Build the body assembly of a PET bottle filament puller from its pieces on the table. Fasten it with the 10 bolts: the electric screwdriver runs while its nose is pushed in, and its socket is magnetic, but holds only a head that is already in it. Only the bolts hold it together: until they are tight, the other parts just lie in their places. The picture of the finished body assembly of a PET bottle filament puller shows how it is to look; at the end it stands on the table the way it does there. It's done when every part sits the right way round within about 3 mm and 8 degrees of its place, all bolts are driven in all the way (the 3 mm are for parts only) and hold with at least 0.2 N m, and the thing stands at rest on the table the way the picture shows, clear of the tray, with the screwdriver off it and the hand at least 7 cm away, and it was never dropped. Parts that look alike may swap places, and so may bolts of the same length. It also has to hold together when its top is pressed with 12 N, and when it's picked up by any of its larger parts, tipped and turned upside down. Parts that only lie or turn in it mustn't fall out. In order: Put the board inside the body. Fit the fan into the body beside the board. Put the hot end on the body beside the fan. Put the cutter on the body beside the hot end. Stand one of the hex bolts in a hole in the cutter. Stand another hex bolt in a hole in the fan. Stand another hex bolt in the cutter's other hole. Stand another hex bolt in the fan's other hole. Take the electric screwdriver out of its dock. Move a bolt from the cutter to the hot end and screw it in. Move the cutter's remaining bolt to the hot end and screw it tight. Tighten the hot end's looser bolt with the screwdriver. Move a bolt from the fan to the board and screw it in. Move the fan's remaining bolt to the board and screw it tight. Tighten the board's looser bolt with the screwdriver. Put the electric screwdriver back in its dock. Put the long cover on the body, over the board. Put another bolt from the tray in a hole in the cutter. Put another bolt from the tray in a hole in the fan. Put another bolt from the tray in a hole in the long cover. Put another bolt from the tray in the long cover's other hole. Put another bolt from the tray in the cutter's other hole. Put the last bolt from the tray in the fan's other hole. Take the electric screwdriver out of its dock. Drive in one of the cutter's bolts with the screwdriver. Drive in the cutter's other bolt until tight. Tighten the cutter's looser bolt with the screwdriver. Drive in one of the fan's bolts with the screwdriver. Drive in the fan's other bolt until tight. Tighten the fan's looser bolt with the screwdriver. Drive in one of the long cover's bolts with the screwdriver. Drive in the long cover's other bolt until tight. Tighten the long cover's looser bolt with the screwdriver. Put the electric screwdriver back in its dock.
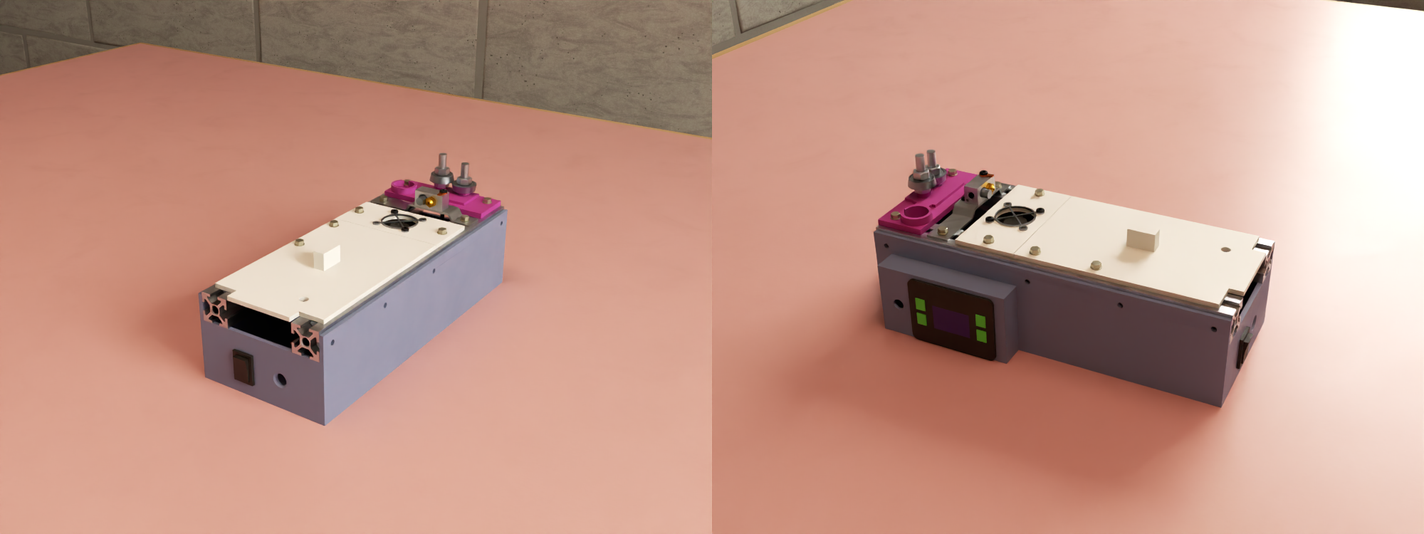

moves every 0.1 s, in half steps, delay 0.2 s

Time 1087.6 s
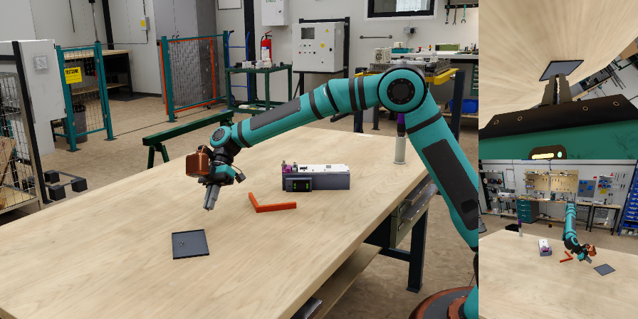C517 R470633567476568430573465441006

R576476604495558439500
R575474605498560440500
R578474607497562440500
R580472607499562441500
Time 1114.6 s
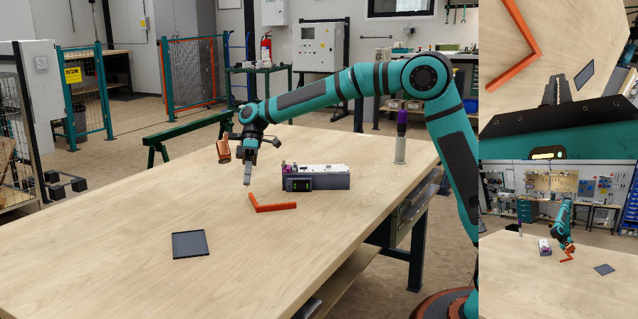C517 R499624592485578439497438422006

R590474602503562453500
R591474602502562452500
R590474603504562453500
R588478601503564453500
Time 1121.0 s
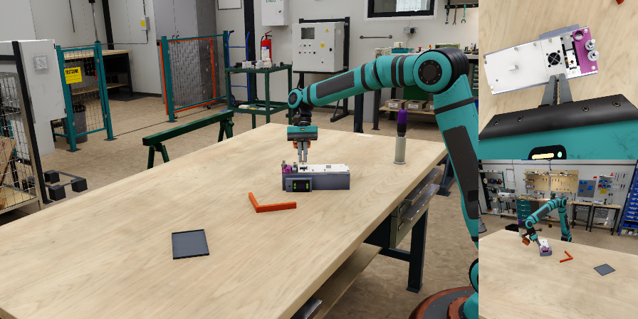C517 R549629653496589454400500509006

R502504500
R500504498
R500502498
hold
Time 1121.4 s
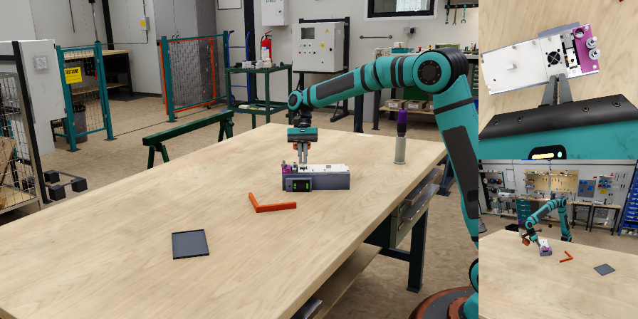C517 R549631653496589454400500509006

R502498498
hold
hold
hold
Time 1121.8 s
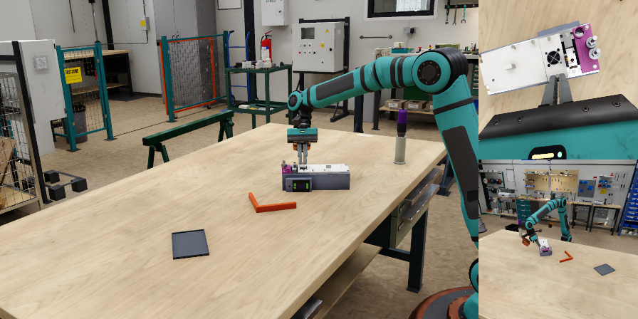C517 R549631653496589454400500509006

hold
hold
hold
hold
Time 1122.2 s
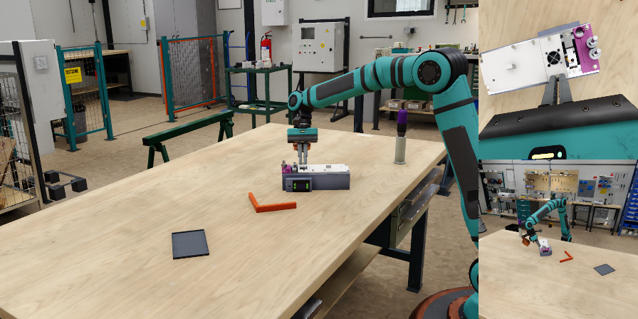C517 R549631653496589454400500509006

hold
hold
hold
hold
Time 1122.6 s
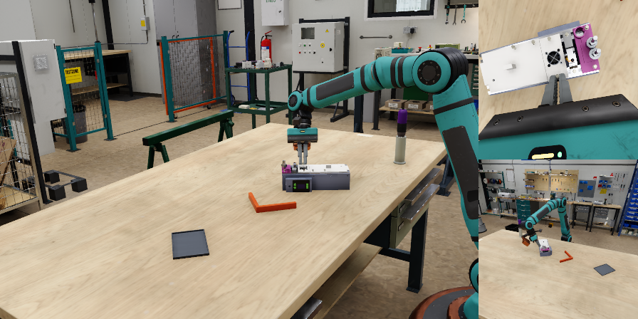C517 R549631653496589454400500509006

hold
hold
hold
hold
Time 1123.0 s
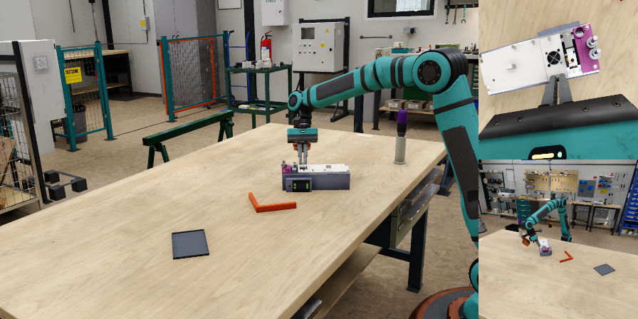C517 R549631653496589454400500509006

hold
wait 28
R502498496
hold
hold
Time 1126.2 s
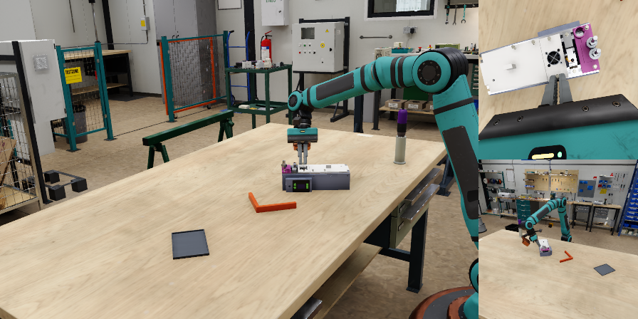C517 R549631653496589454400500509006

hold
hold
hold
hold
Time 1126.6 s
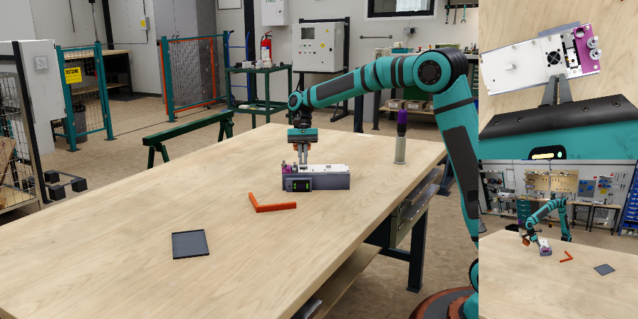C517 R549631652496589454400500509006

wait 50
R502498498500500500514
R502498498500500500504
hold
hold
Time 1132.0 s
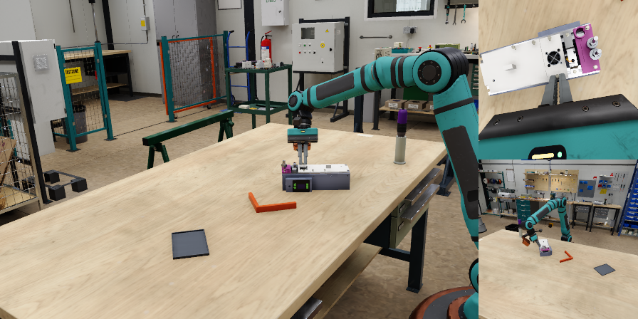C517 R549631653496589454400500509010

R500490498
R502470500
R512450503502500500504
R537436515506502501500
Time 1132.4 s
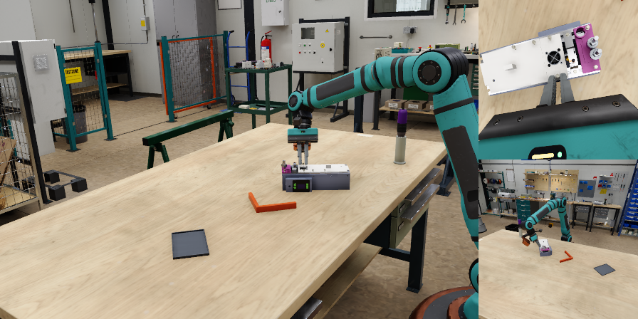C517 R550631653496589454400500509010

R565432526510502503505
R590434536514504503500
R602438538514504503505
R609442539516504502500
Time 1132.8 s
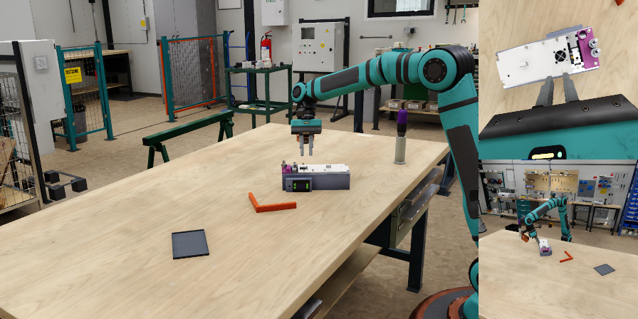C517 R555622655495590456400499509019

R611446542516504502505
R612450543516504502500
R614450543516504500505
R616450542516502498500
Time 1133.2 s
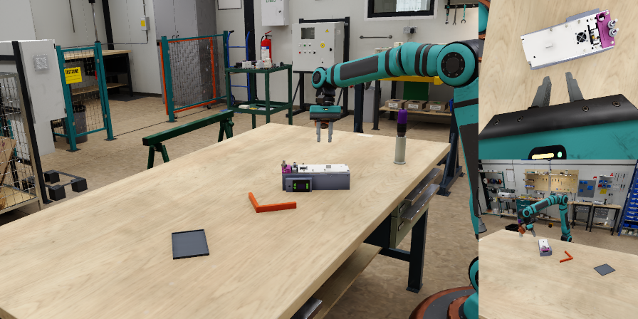C517 R573612662492593465401496512029

R616450541518504498505
R619452542518504498500
R619452542518504498505
R617450541516504496500
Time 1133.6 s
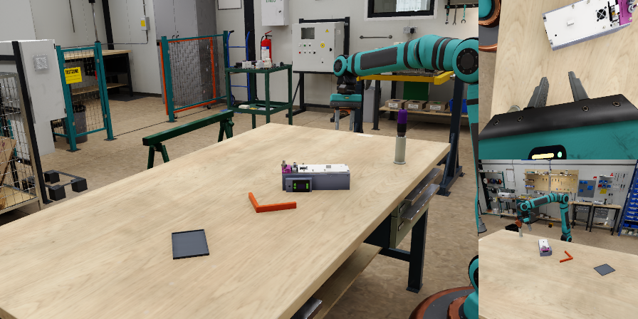C517 R592604670491596474401494514039

R616448543516504496505
R614450543515504494500
R615450544515504493505
R615450545515504493500
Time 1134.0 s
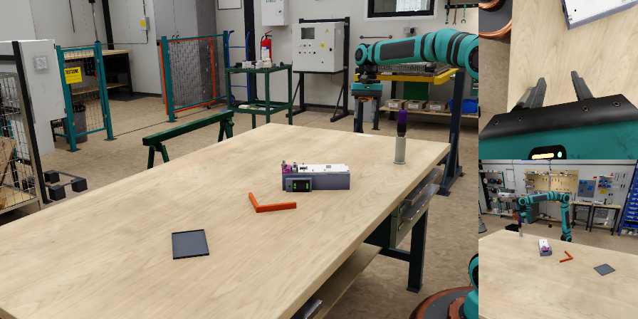C517 R613595678491598484401494516049

R616452549515504493505
R616454548515504491500
R612462544515504491503
R599476536513504491500
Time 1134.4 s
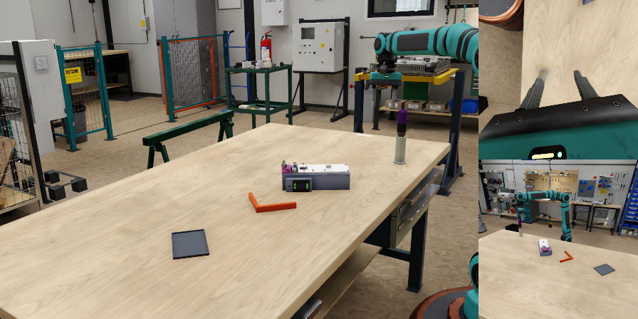C517 R632587686494600493402495518059

R576494526509502494500
R546518515505502495500
R522530506
R506524501502500498500
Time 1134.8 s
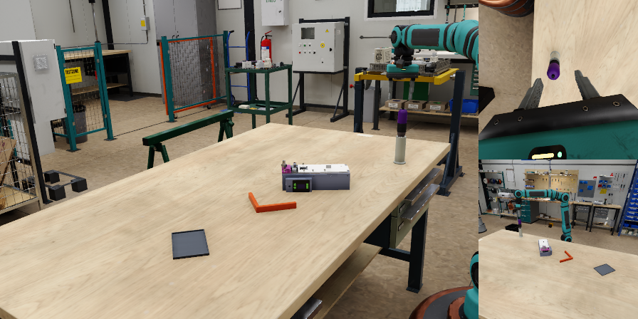C517 R650583693498600500402498520062

R502510498
hold
hold
hold
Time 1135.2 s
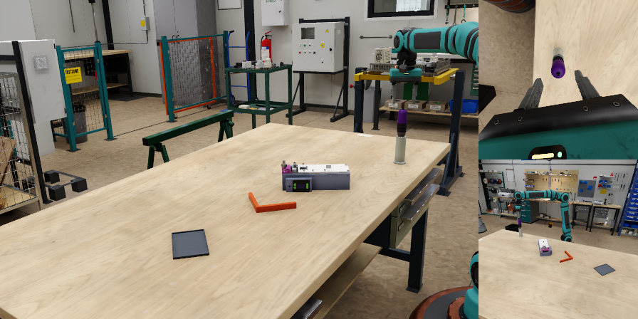C517 R653587694499600501402499520062

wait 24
R502500498
R500514498
R500534500
R500554500
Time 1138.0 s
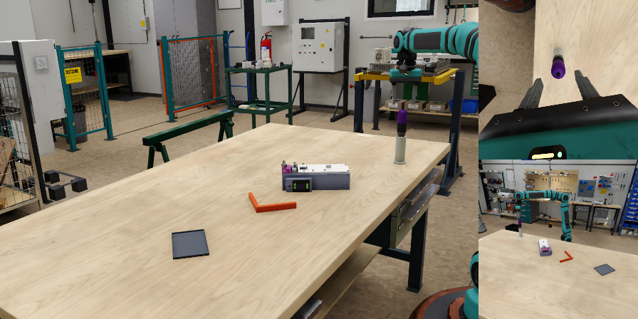C517 R652587694500600501402499520062

R502568502
R502576498
R502576498
R500566498
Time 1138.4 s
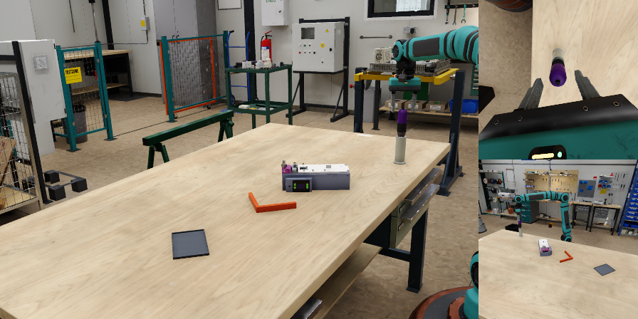C517 R652597695500600501402499520062

R500552498
R502530498
R502512498
hold
